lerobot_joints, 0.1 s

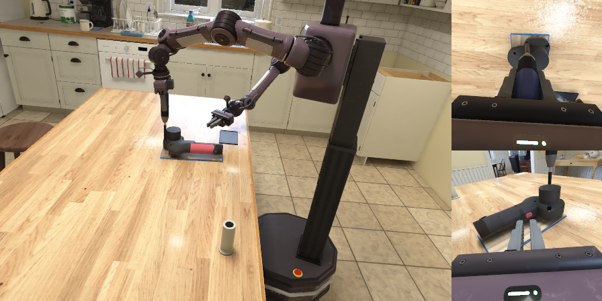R joints 53 33 -110 77 25 29 -119, 494 46 95, 25 96 -14, 97 -26 0, 10. L joints 105 13 -139 48 -68 46 -35, 627 239 225, -12 -4 -99, 35 -94 0, 32. Torso joints 774. Base. Camera -25 1327 725, 28 -83 -48, -93 -36 9
{"right_j1.pos": 53.2, "right_j2.pos": 33.4, "right_j3.pos": -109.7, "right_j4.pos": 76.9, "right_j5.pos": 24.6, "right_j6.pos": 28.9, "right_j7.pos": -119.1, "right_grip.pos": 9, "left_j1.pos": 105.1, "left_j2.pos": 13.4, "left_j3.pos": -139.3, "left_j4.pos": 48.0, "left_j5.pos": -68.2, "left_j6.pos": 46.4, "left_j7.pos": -35.3, "left_grip.pos": 29, "t1.pos": 774.4, "forward.pos": 0.0, "left.pos": 0.0, "turn_left.pos": 0.0}

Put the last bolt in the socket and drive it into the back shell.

{"right_j1.pos": 53.1, "right_j2.pos": 33.4, "right_j3.pos": -109.7, "right_j4.pos": 76.9, "right_j5.pos": 24.6, "right_j6.pos": 29.0, "right_j7.pos": -119.1, "right_grip.pos": 9, "left_j1.pos": 104.0, "left_j2.pos": 13.7, "left_j3.pos": -136.6, "left_j4.pos": 46.3, "left_j5.pos": -71.1, "left_j6.pos": 44.4, "left_j7.pos": -37.9, "left_grip.pos": 0, "t1.pos": 774.7, "forward.pos": 0.0, "left.pos": 0.0, "turn_left.pos": 0.0}
